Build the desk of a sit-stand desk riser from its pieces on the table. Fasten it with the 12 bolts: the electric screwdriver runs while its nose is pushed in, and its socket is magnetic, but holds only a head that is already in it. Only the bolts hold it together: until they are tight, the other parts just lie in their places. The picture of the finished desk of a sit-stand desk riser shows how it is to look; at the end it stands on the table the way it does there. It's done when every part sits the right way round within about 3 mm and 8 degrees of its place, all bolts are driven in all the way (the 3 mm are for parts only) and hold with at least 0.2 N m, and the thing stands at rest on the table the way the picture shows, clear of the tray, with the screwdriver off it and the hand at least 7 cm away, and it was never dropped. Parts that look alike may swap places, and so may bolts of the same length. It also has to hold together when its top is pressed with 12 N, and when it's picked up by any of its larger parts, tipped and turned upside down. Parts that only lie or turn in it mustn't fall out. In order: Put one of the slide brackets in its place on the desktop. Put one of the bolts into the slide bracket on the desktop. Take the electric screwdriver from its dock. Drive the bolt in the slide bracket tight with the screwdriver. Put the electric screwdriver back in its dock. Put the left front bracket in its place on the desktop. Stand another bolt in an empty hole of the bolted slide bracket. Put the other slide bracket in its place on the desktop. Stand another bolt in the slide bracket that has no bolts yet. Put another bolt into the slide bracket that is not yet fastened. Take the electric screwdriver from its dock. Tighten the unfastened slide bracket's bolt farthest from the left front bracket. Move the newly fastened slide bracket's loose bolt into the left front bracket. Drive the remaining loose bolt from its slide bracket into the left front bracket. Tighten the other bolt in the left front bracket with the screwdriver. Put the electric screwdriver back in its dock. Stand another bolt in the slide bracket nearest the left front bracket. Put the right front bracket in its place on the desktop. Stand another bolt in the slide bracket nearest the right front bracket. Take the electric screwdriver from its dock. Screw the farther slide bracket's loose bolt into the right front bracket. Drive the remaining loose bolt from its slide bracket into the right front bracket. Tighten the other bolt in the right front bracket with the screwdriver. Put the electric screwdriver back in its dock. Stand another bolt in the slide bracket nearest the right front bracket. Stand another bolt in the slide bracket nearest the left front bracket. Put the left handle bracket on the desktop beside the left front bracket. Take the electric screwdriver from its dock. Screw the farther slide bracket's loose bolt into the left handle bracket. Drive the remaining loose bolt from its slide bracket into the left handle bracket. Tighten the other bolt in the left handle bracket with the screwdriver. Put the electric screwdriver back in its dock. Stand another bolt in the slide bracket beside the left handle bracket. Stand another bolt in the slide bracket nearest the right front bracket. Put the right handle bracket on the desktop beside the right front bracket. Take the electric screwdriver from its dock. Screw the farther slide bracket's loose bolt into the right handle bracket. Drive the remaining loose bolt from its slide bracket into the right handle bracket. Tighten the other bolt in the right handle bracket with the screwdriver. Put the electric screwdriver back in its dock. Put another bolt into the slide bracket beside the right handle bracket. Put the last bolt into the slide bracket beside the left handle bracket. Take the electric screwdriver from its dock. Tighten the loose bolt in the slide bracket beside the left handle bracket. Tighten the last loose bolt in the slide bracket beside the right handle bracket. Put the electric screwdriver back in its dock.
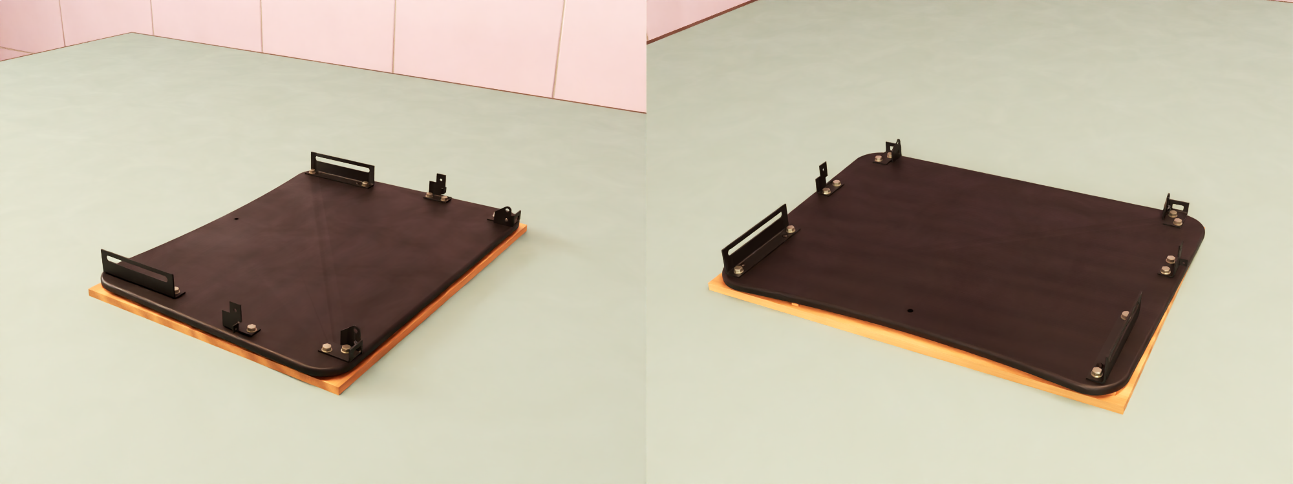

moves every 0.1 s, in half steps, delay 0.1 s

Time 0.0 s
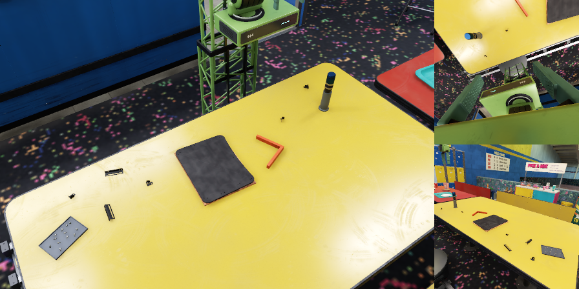C548 R561677586500600500410500456104e531525652

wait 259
R500504500
R500512500e500512500
R500522500e499526503
R500532500e497536504
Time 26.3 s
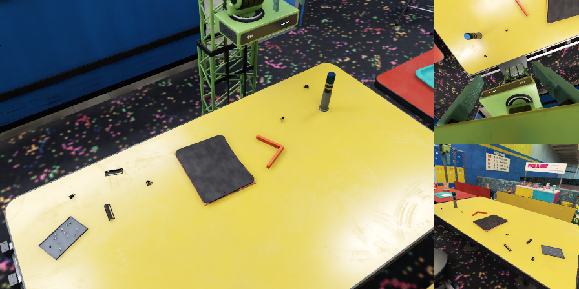C548 R561679586500600500410500456104e531525651

R500542500e499544503
R500554500e499554503
R500560500e499564503
R500566500e496574506
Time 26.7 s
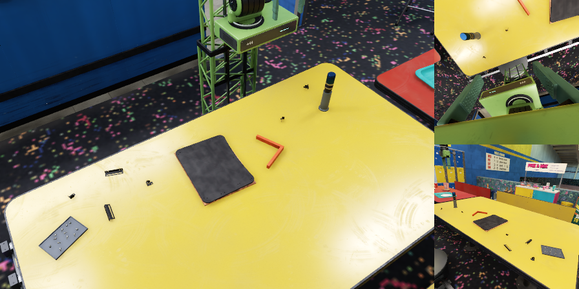C548 R561689586500600500410500456104e531534651

R502570499e494584512
R500574500e490594520
R500578500e484604532
R498580501e478612546
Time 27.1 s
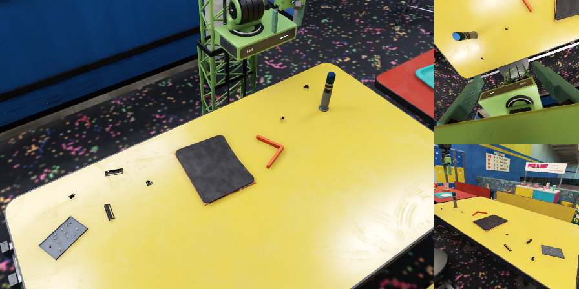C548 R562703585499600502410500456104e533545646

R497578504e471618560
R496576506e466618572
R497570508e461618581
R497562508e459612586
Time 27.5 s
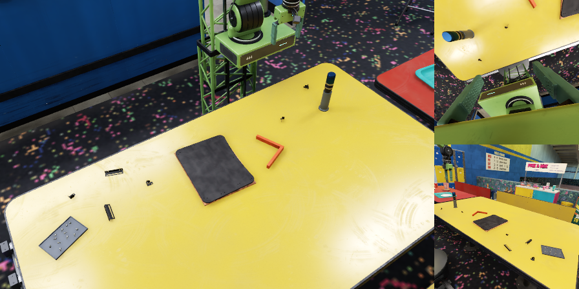C548 R562715585498600504410500456104e536555641

R497552508e457602587
R496538506e462586583
Re466568572
R498514505e473550555
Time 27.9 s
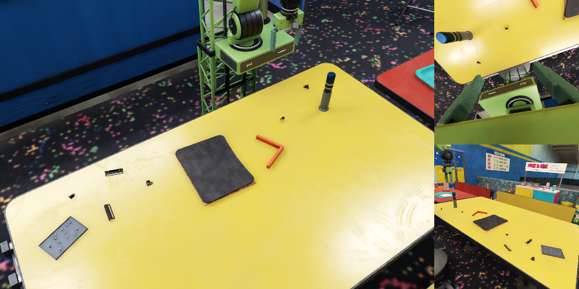C548 R561722585500600501410500456104e534565645

Re484532532
hold
hold
hold
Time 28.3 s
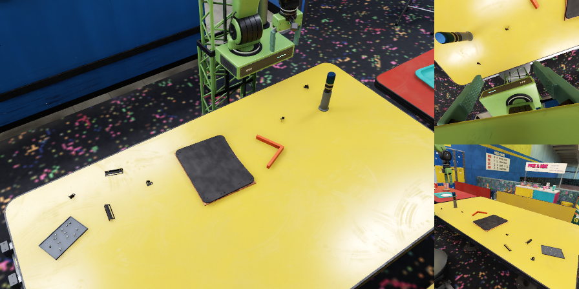C548 R561723586500600500410500456104e530571652

hold
hold
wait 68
B500500499
B500502493
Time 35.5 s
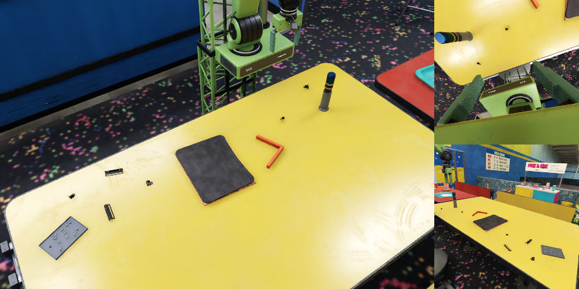C548 R561723586500600500410500456104e531571652

B500505483
B500507473
B500510464
B500512455
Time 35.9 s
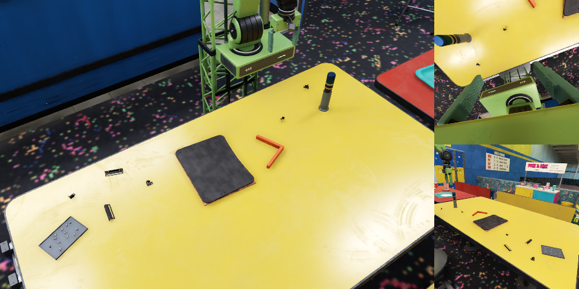C548 R559723585500600500408500461104e531571652

B499515447
B498517440
R500500500 B497519433
B496520428
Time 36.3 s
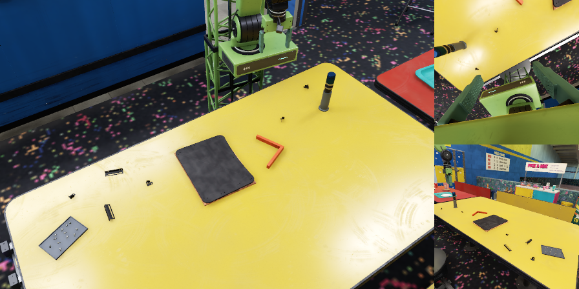C548 R550723583500600500403501475104e533571654

B495521424
B493522421
B492522419
B491522419
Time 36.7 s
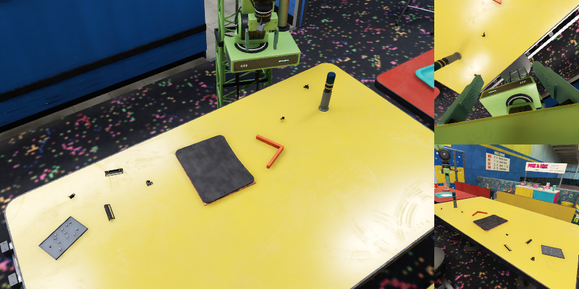C548 R536723585501600500400501498104e535571657

B489521420
B488519422
B488518425
B488516430
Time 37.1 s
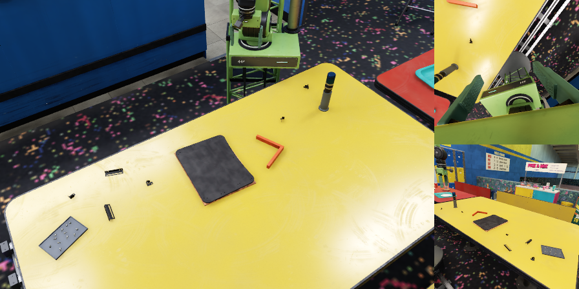C548 R521723593501600500402501522104e538571663

B487514435
B488511442
B490510449
B492508458
